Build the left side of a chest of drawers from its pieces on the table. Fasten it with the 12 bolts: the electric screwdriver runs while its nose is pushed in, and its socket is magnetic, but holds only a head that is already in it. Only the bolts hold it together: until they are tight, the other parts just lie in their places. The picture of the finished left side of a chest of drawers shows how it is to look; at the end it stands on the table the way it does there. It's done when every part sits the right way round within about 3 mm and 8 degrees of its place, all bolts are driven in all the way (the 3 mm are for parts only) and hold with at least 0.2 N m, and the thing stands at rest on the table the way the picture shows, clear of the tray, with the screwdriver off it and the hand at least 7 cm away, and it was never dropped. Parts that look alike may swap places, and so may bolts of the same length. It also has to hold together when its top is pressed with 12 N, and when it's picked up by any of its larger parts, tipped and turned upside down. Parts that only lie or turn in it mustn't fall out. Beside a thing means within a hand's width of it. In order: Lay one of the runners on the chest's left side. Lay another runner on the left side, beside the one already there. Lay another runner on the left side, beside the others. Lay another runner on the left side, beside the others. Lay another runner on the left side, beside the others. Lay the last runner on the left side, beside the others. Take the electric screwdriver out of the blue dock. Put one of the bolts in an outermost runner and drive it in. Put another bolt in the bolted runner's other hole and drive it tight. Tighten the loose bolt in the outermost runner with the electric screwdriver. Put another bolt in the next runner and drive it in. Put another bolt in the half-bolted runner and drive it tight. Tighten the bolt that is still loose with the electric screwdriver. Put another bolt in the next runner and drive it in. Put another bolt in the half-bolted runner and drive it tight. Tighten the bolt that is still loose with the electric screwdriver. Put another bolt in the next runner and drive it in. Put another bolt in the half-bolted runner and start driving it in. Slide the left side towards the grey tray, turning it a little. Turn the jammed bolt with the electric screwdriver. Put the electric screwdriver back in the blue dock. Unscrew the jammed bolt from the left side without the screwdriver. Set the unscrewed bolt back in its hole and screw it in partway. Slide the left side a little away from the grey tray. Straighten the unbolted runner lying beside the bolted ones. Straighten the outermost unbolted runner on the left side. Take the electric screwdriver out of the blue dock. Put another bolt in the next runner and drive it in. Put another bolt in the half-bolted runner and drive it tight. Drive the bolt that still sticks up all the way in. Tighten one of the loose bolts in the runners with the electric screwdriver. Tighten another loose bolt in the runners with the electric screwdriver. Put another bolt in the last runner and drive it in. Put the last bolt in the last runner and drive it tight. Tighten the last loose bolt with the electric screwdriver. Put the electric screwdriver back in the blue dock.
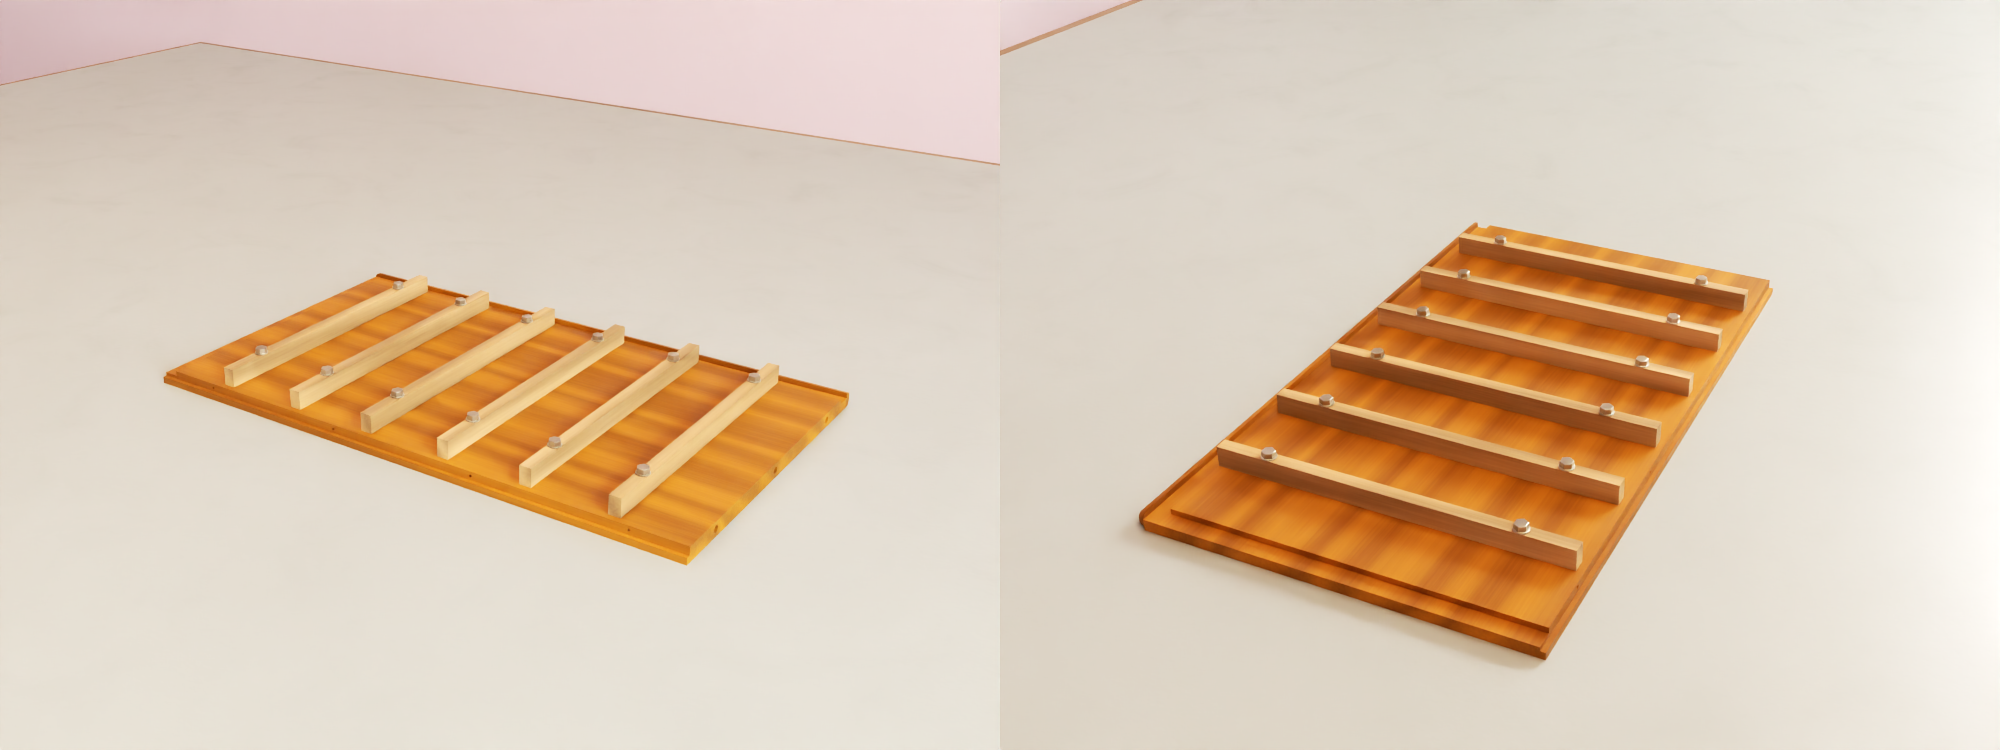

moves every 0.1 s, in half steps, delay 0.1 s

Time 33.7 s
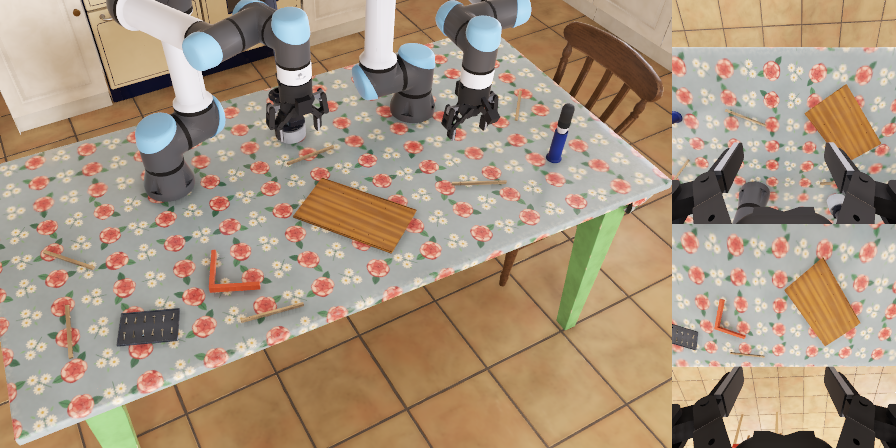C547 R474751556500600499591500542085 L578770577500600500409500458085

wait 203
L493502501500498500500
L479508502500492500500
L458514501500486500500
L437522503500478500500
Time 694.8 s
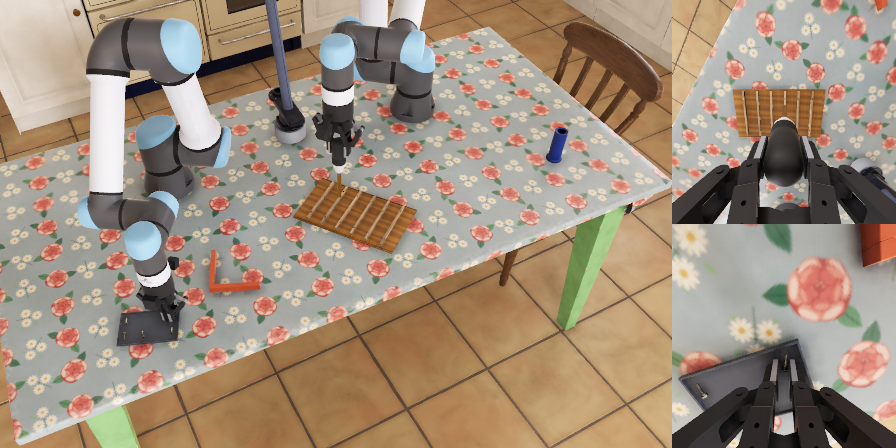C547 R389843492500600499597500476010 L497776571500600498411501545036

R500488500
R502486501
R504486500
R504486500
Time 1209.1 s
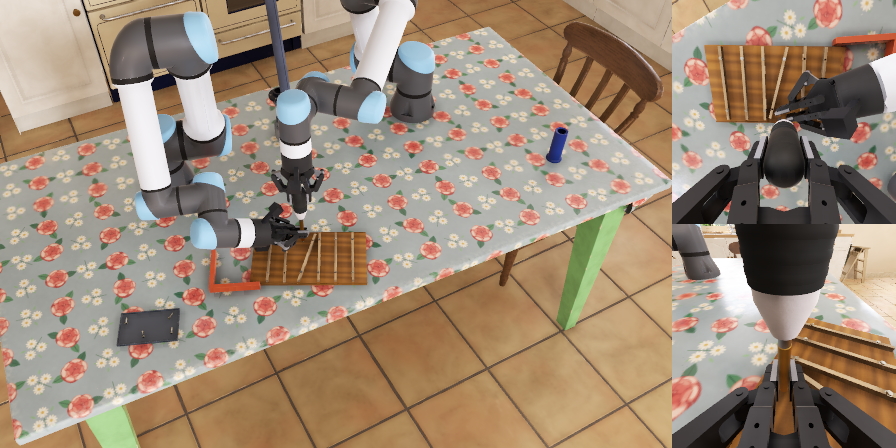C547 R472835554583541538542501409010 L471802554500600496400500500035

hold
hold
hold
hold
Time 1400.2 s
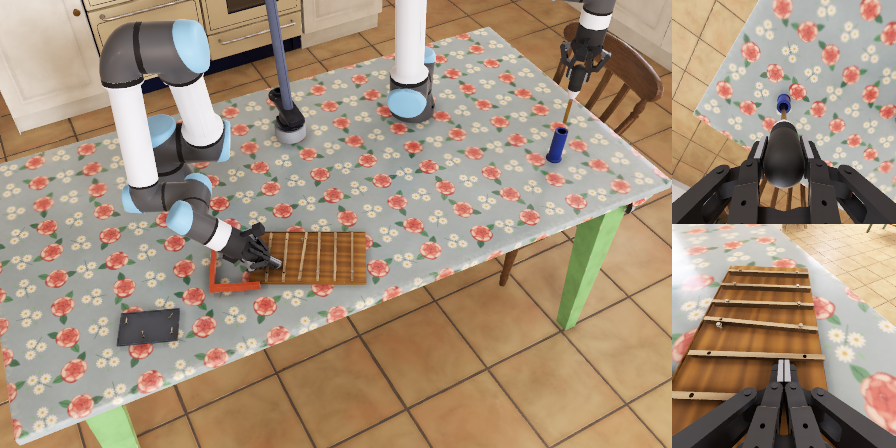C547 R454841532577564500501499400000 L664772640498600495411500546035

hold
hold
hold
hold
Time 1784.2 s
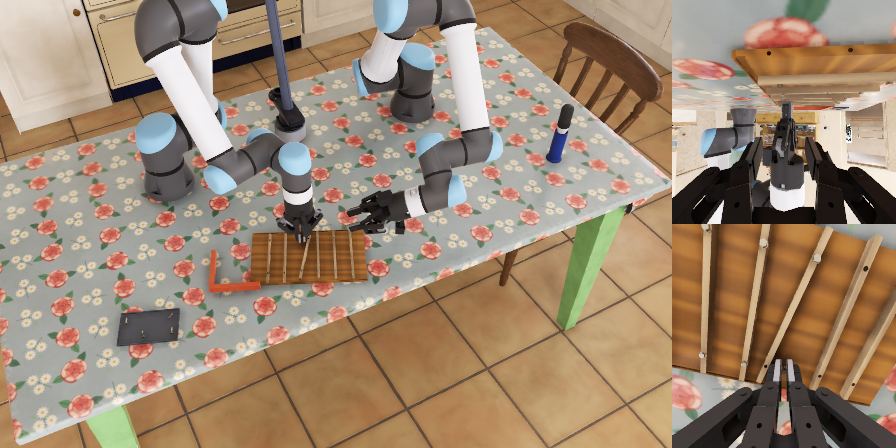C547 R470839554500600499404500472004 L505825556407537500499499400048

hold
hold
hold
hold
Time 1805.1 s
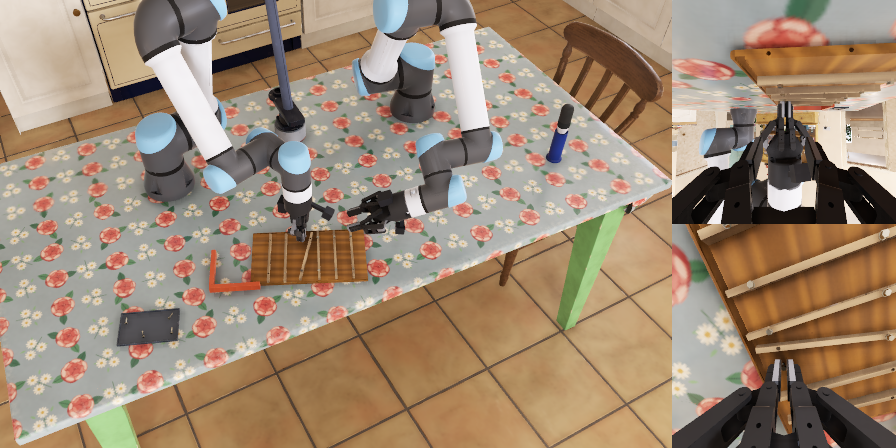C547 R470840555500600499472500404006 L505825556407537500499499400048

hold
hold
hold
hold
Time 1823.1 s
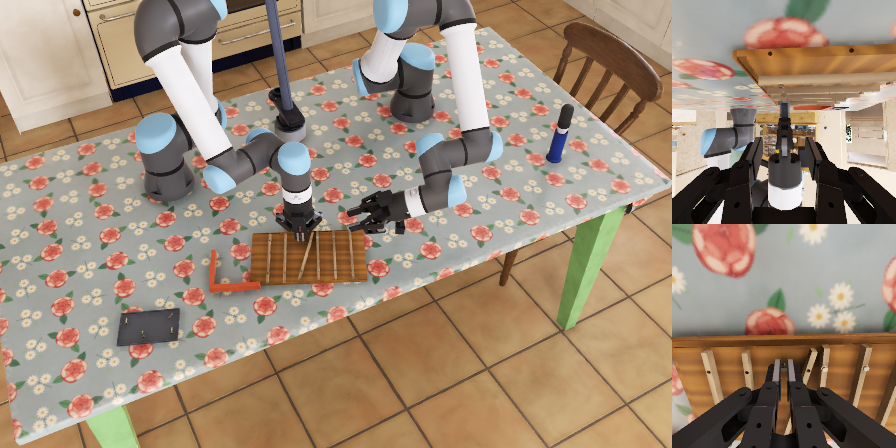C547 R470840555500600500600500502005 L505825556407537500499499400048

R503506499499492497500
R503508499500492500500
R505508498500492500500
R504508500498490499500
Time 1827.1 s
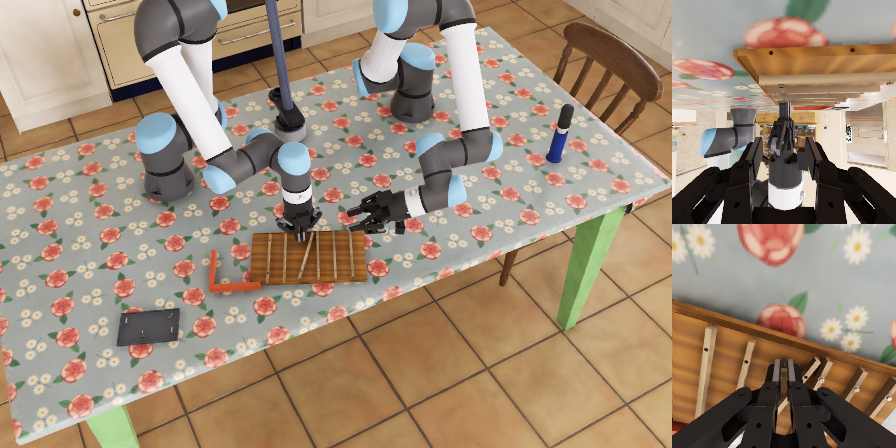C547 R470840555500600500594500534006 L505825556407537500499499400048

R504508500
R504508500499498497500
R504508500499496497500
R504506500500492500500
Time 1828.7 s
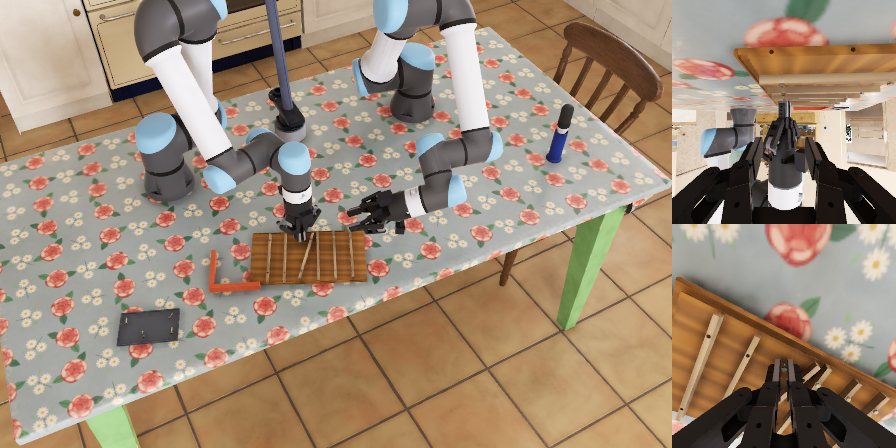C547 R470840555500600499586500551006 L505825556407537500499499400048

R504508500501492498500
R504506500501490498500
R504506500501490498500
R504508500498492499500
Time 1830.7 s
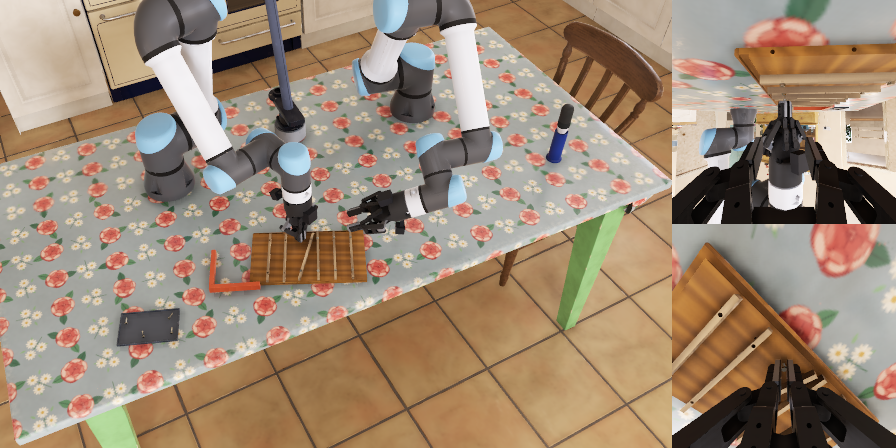C547 R470840555500600500566500575006 L505825556407537500499499400048

R504506502500490500500
R504508502500490500500
R504508502501492498500
R504508502501492498500
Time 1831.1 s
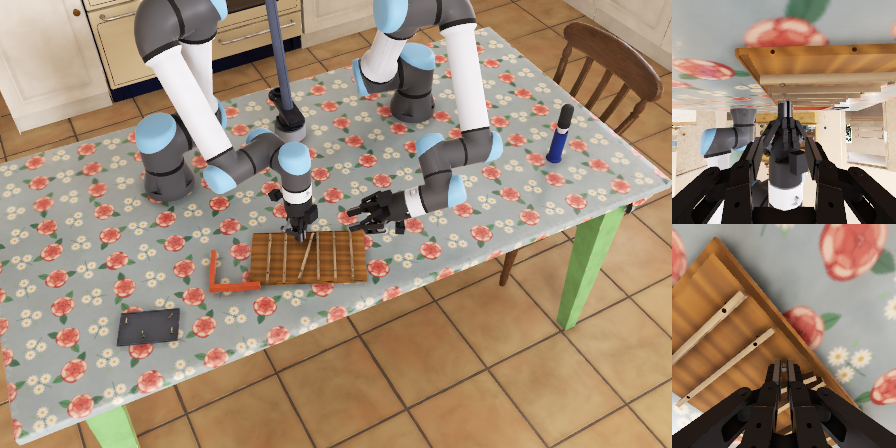C547 R470840555500600499561501579006 L505825556407537500499499400048

R504508502501492498500
R504508502501492498500
R504508502501490498500
R504506502501490498500
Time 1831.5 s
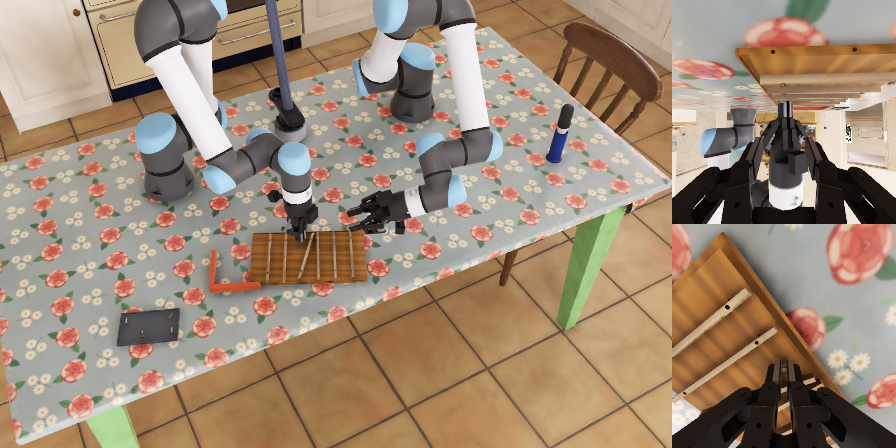C547 R470840555500600500556500583006 L505825556407537500499499400048

R504508502501492498500
R504508502500492500500
R504508502500492500500
R504508502501492498500
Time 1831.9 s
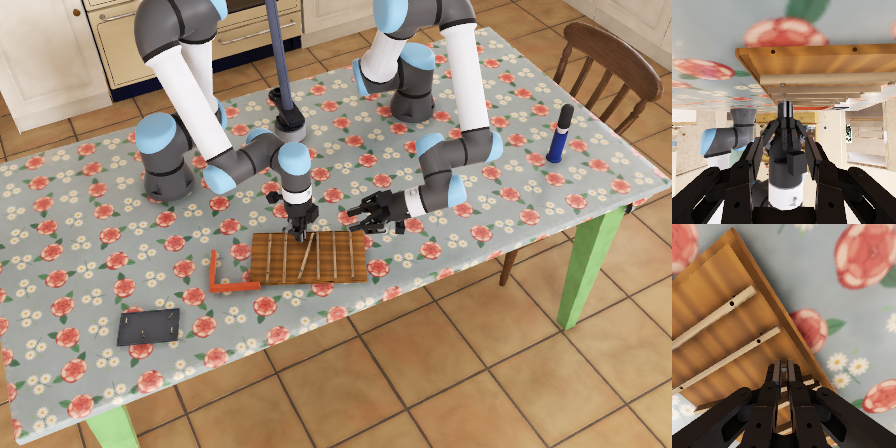C547 R470840555500600499551501586006 L505825556407537500499499400048

R504508502501492498500
R504508502501490498500
R504508502501490498500
R504506502501492498500
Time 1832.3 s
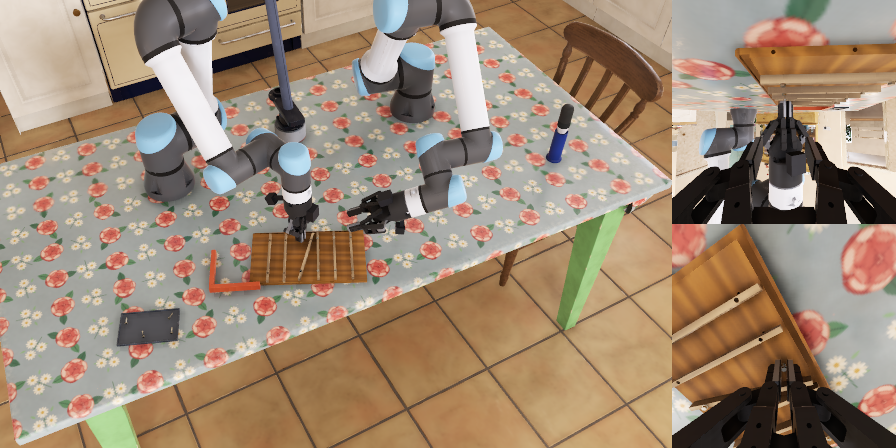C547 R470840555500600500545500589006 L505825556407537500499499400048

R504508502501492498500
R504508502501492498500
R504508502500492500500
R504508502500490500500
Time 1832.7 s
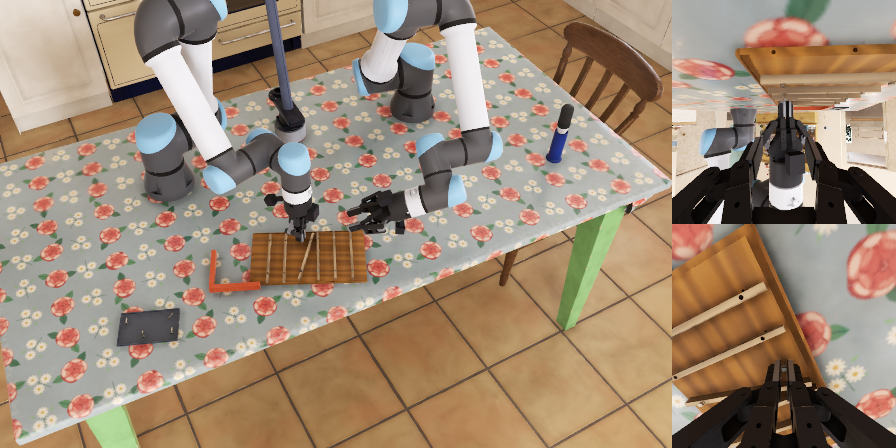C547 R470840555500600500540500592006 L505825556407537500499499400048

R504508502501490498500
R504508502501492498500
R504508502501492498500
R504508502501492498500
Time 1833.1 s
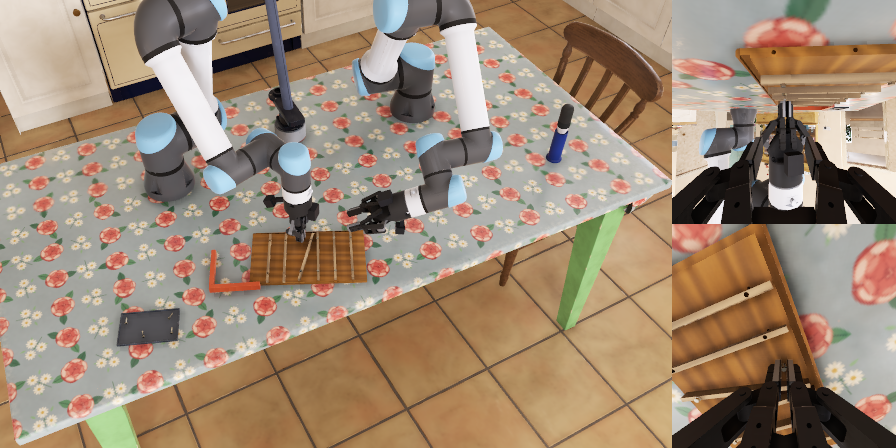C547 R470840555500600500534500594006 L505825556407537500499499400048

R504506502501492498500
R504508502500490500500
R504508502500490500500
R504508502501492498500
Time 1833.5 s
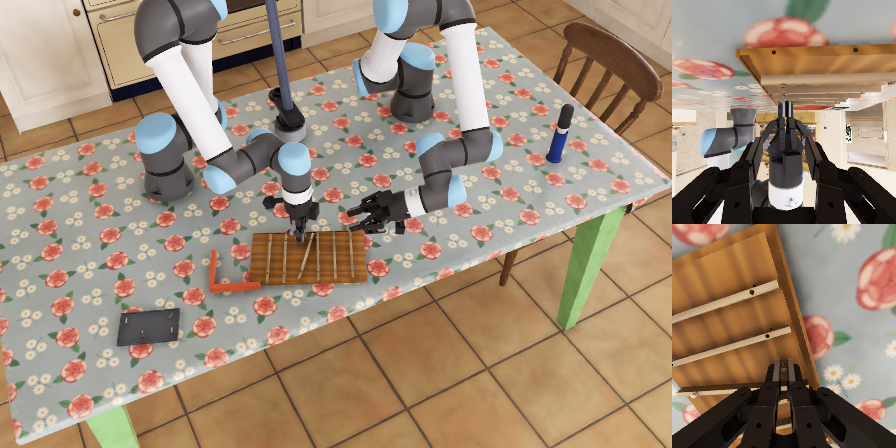C547 R470840555500600499528501596006 L505825556407537500499499400048

R504508502501492498500
R504508502501492498500
R504508502501492498500
R504508502501490498500
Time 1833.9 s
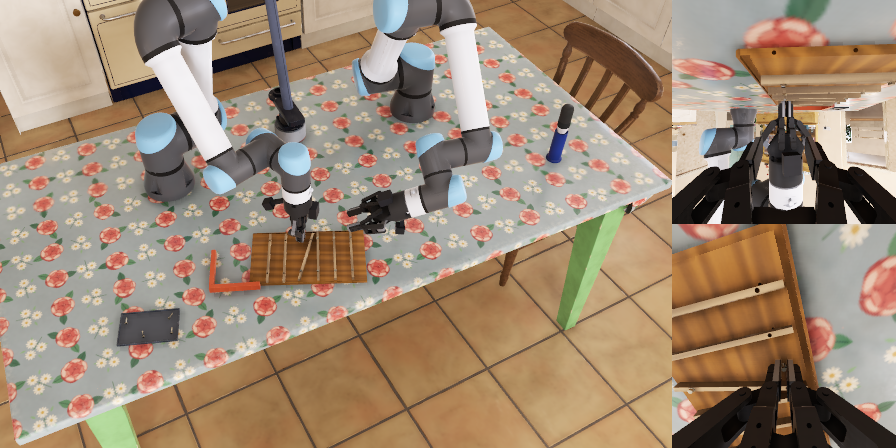C547 R470840555500600500522500597006 L505825556407537500499499400048

R504508502500490500500
R504506502500492500500
R504508502501492498500
R504508502501492498500
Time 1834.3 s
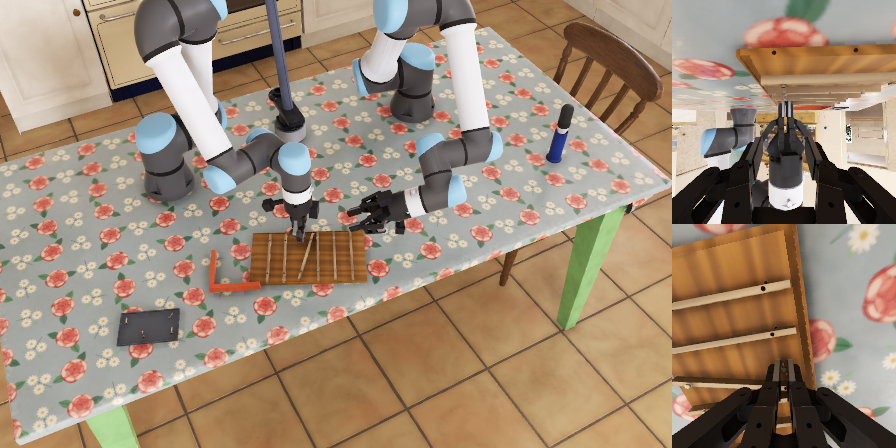C547 R470840555500600499516501599005 L505825556407537500499499400048

R504508502501492498500
R505508502501490498500
R505508502500492500500
R505508502501494498500
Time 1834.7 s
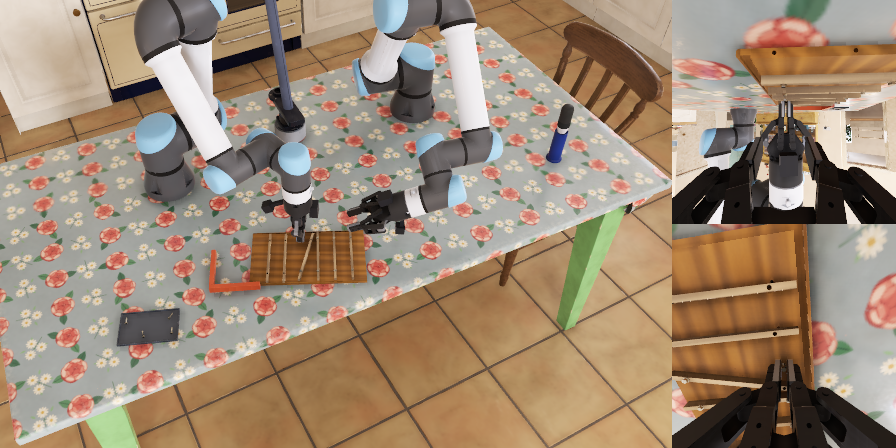C547 R470840555500600499510501600005 L505825556407537500499499400048

hold
hold
hold
hold
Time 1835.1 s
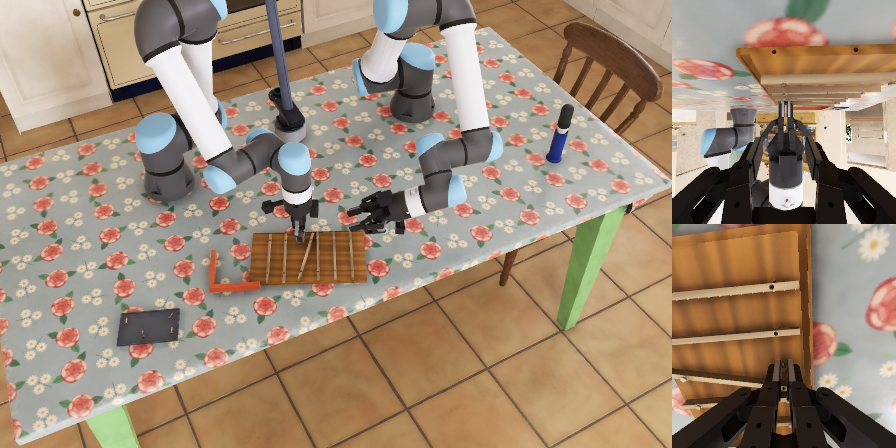C547 R470840555500600499508501600005 L505825556407537500499499400048

hold
hold
hold
hold
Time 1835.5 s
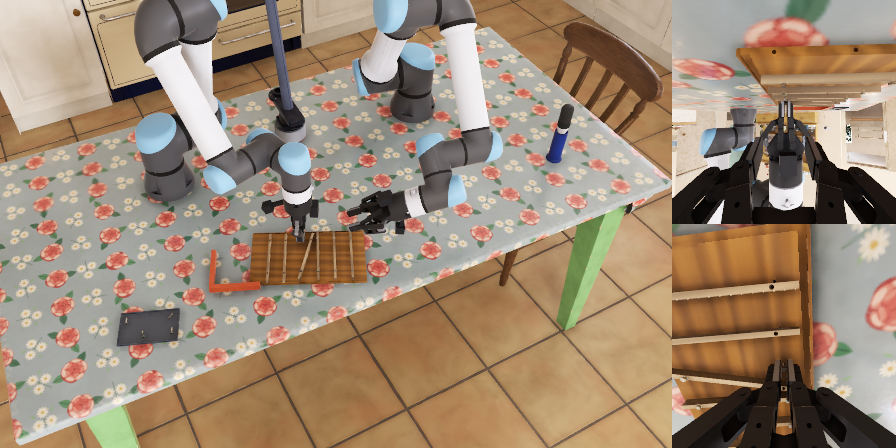C547 R470840555500600499508501600005 L505825556407537500499499400048

hold
hold
hold
hold
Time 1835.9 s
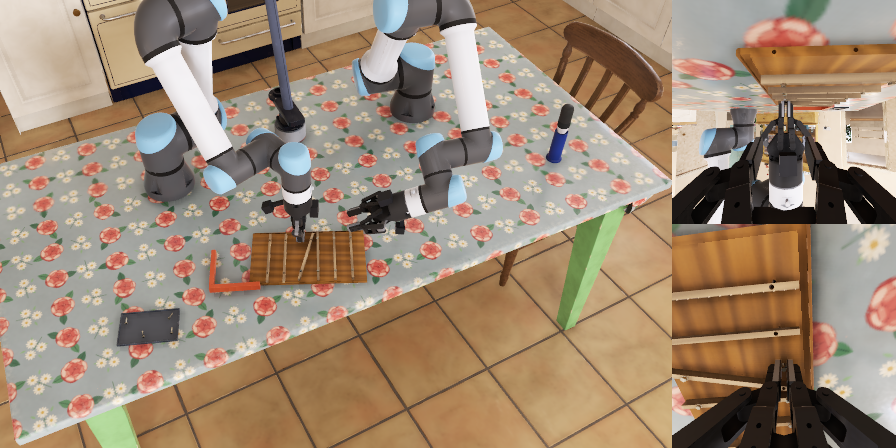C547 R470840555500600499508501600005 L505825556407537500499499400048

hold
hold
hold
hold
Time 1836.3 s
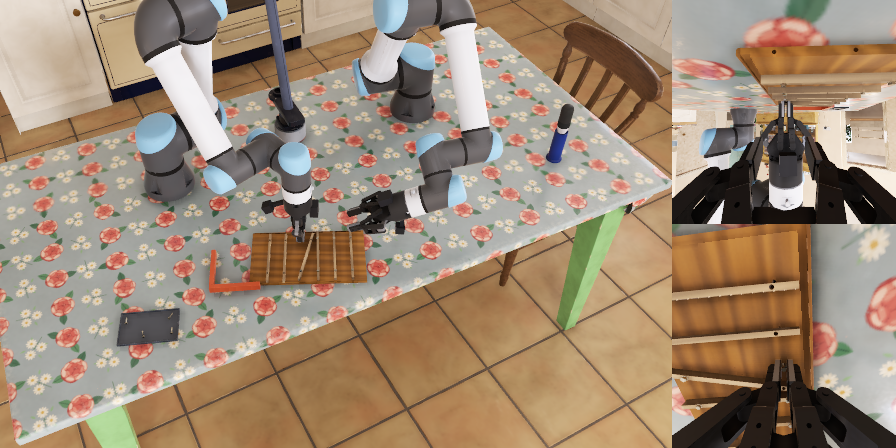C547 R470840555500600499508501600005 L505825556407537500499499400048

hold
hold
R504506502501498498500
R504508502501494498500
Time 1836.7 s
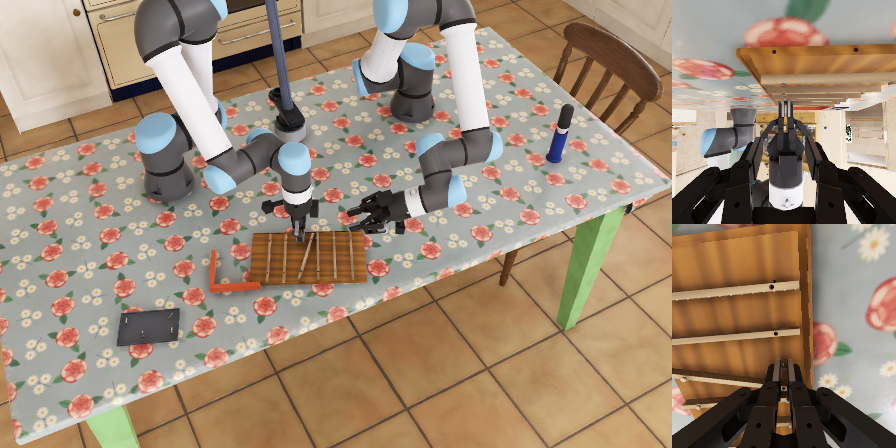C547 R470840555500600499508501600005 L505825556407537500499499400048

R504508502501492498500
R503508503501492498500
R503508503501490498500
R503508503501490498500
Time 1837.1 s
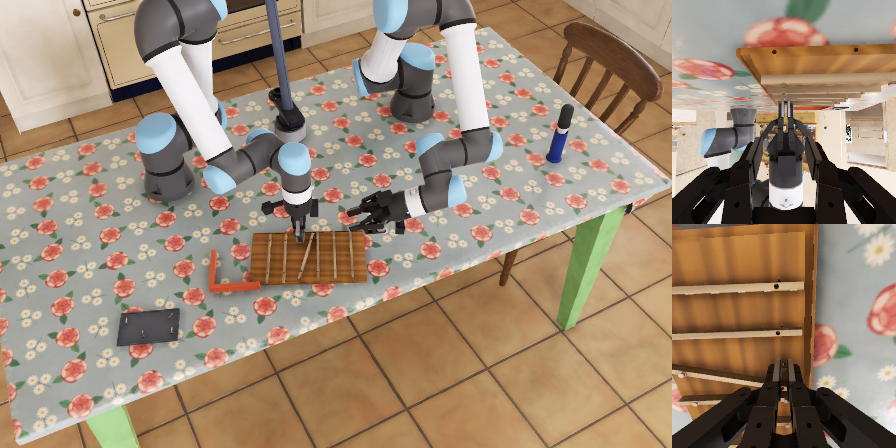C547 R470840555500600499502501600005 L505825556407537500499499400048

R503508503501492498500
R503508503501492498500
R503508503501492498500
R503508503501492498500
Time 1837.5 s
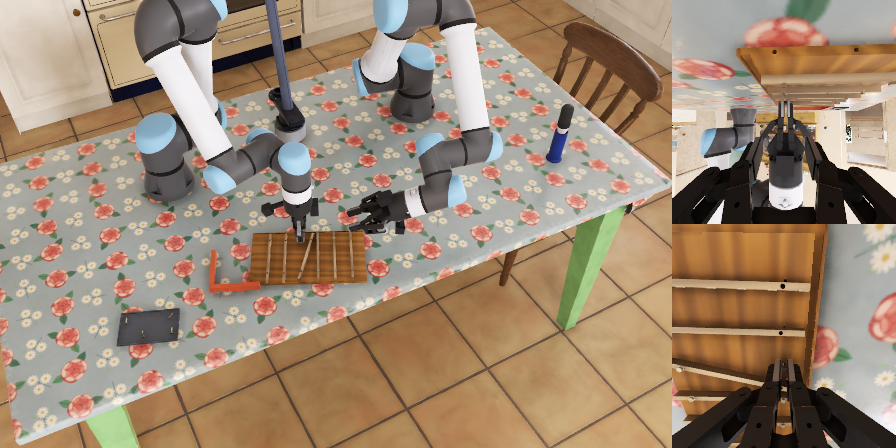C547 R470840555500600499496501600005 L505825556407537500499499400048

R503508503501490498500
R503508503501490498500
R505508504501492498500
R505508504501492498500
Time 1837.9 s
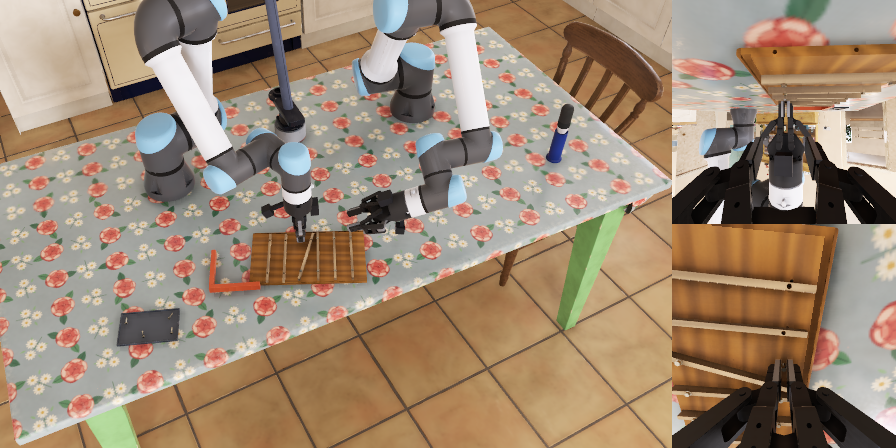C547 R470840555500600499489501599005 L505825556407537500499499400048

R503508503501492498500
R503508503501492498500
R503510503501492498500
R503508503501492498500
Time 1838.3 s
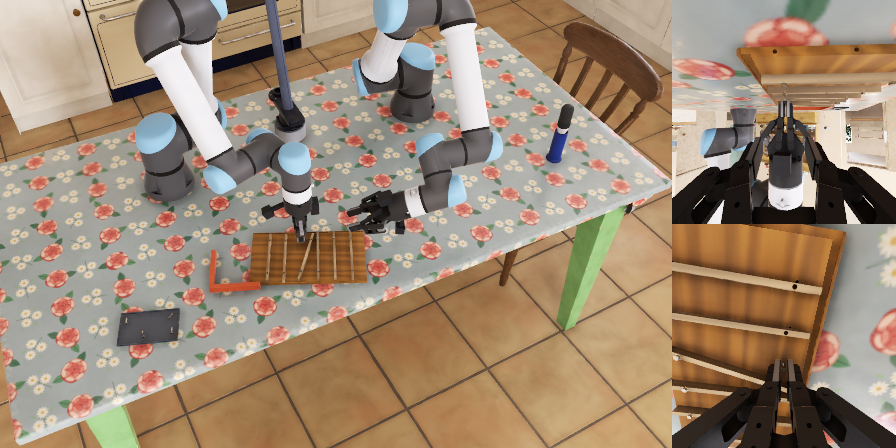C547 R470840555500600499483501599005 L505825556407537500499499400048

R503508503501490498500
R503508503503490499500
R503508503503492499500
R503510503501492498500
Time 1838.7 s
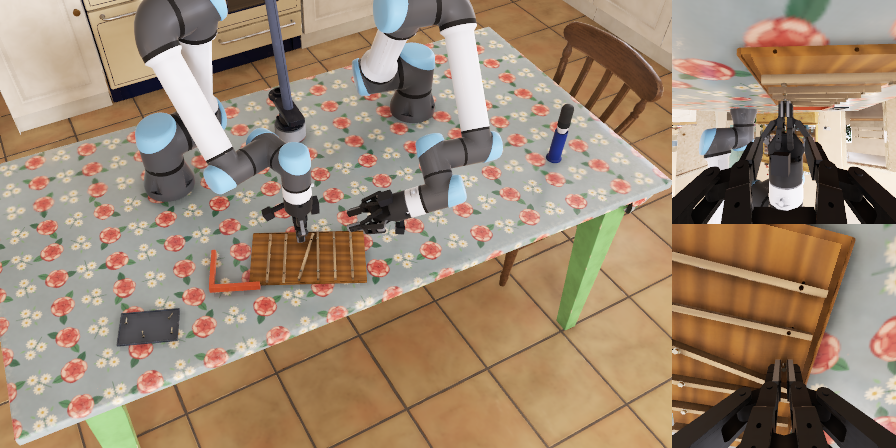C547 R470840555500600499477501597005 L505825556407537500499499400048

R503508503501492498500
R503508503501492498500
R503508503501492498500
R503510503503492499500
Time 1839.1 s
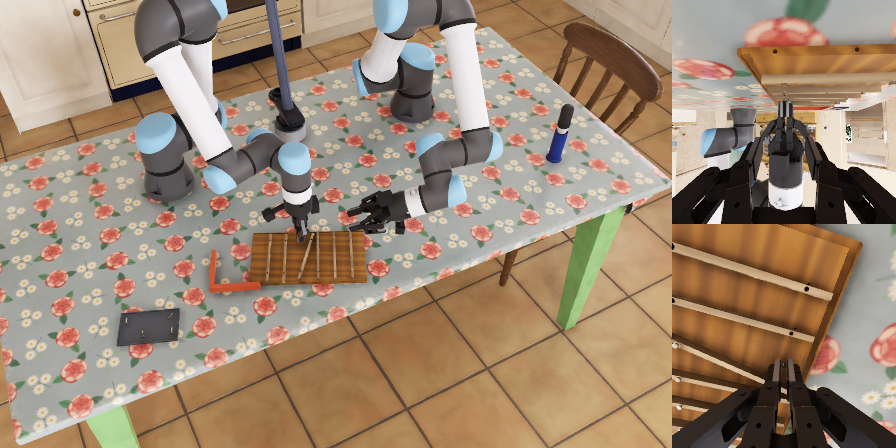C547 R470840555500600499471501596005 L505825556407537500499499400048

R503508503503490499500
R503508503501492498500
R503508503501492498500
R503508503501492498500
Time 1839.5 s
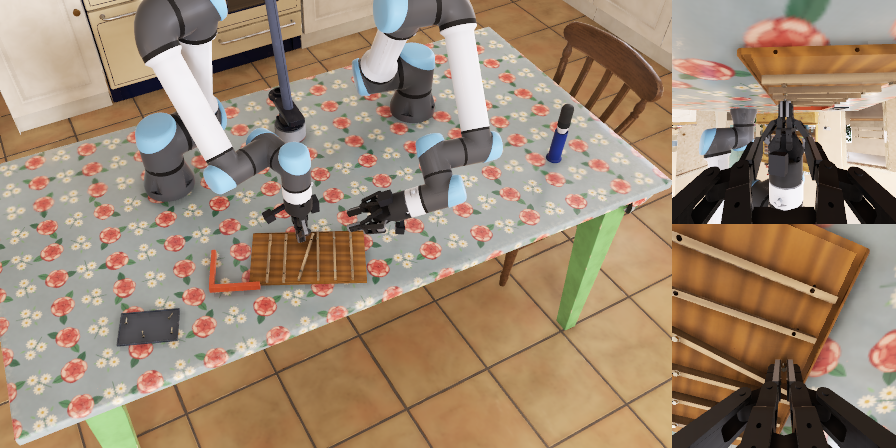C547 R470840555500600499465501594005 L505825556407537500499499400048

R503510503501492498500
R503508503501492498500
R503508503503490499500
R503508503503490499500
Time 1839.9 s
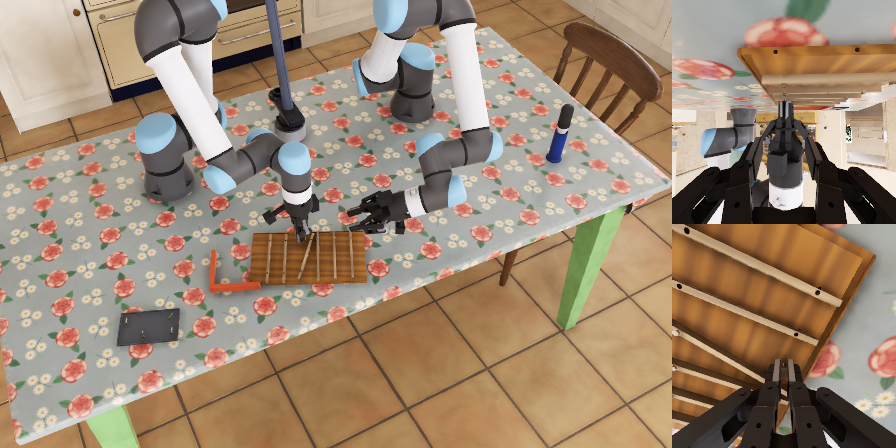C547 R470840555500600499460501591005 L505825556407537500499499400048

R503508503501492498500
R503510503501492498500
R503508503501492498500
R503508503501492498500
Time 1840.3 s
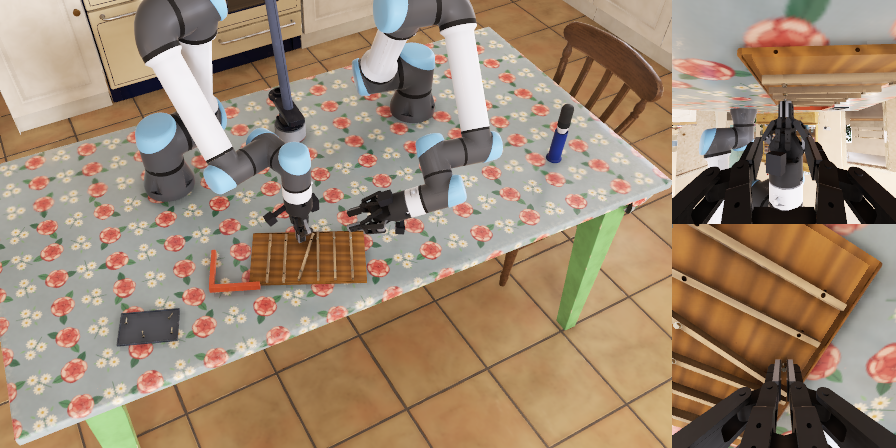C547 R470840555500600499454501589005 L505825556407537500499499400048

R503508503503492499500
R503508503503492499500
R502510505501490498500
R502510505501490498500
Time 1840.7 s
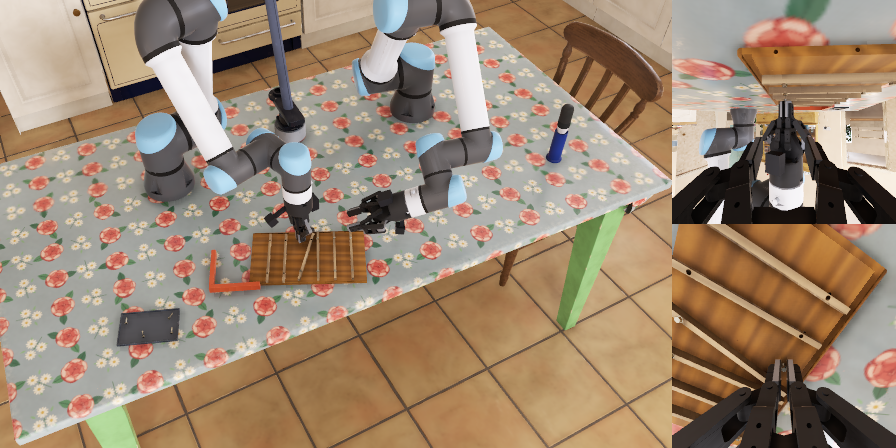C547 R470840555500600499448501586005 L505825556407537500499499400048

R503508503503492499500
R503508503503492499500
R502508505501492498500
R502510505501492498500
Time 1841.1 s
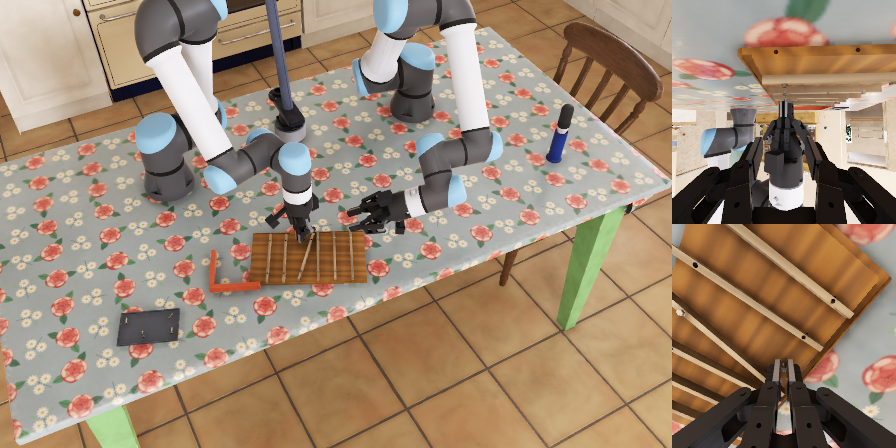C547 R470840555500600499443501582005 L505825556407537500499499400048

R502510505503492499500
R502508505503492499500
R502508505503492499500
R502510505503492499500
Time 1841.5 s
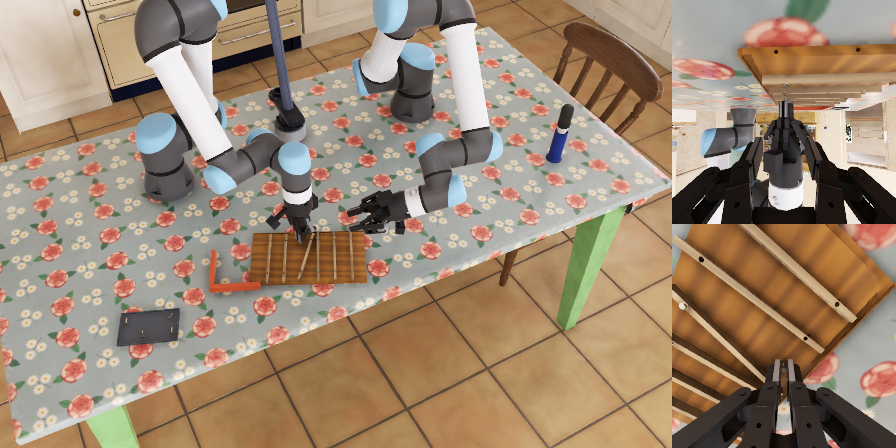C547 R470840555500600499438501579005 L505825556407537500499499400048

R502510505503490499500
R502508505501490498500
R502508505500492500500
R502510505502492501500
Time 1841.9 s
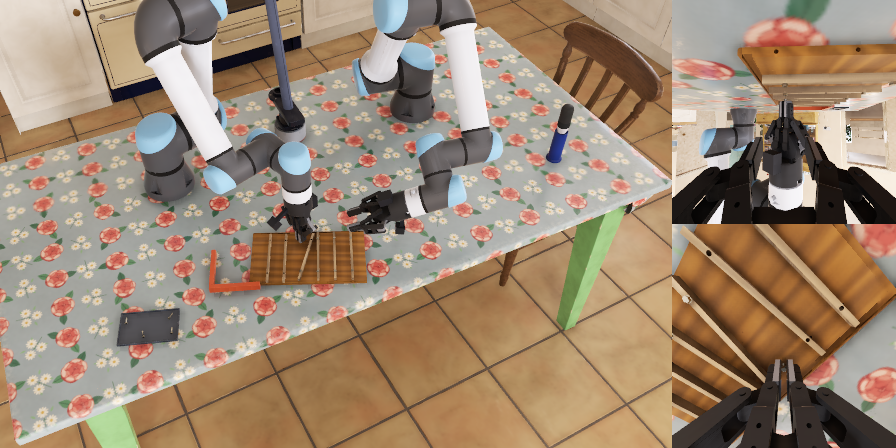C547 R470840555500600499433501574005 L505825556407537500499499400048

R502510505503492499500
R502510505503492499500
R502508505503492499500
R502508505503492499500
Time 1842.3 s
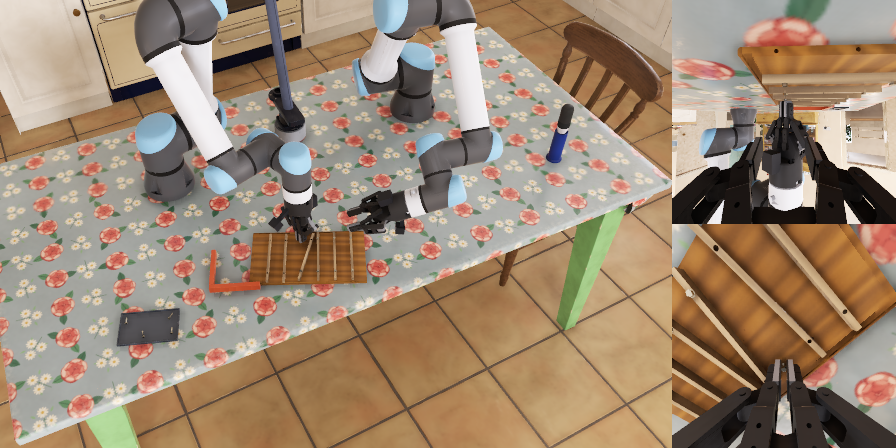C547 R470840555500600499429501570005 L505825556407537500499499400048

R502510505503490499500
R502510505503490499500
R502510505503492499500
R502508505503492499500
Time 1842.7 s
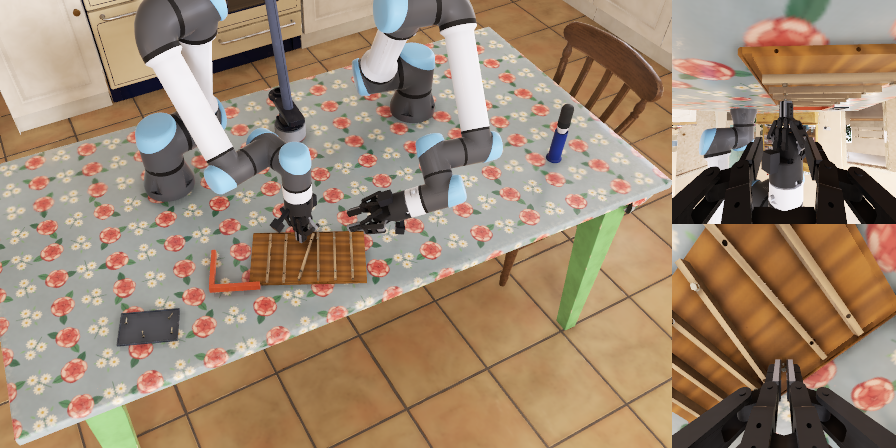C547 R470840555500600499425501566005 L505825556407537500499499400048

R502508505503492499500
R502510505501492498500
R502510505501492498500
R502510505503492499500
